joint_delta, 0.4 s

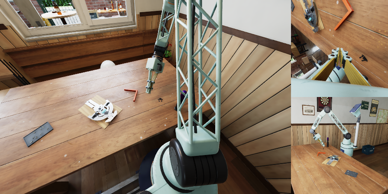R joints 21 38 113 19 68 -46, 537 -83 875, -45 50 -74, 6 -81 -58, 1. Torso joints 12. Base. Head -25 49. Camera 51 176 1438, 59 -28 -76, -43 -90 0

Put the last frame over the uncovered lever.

R502410608406286776567 B500500500
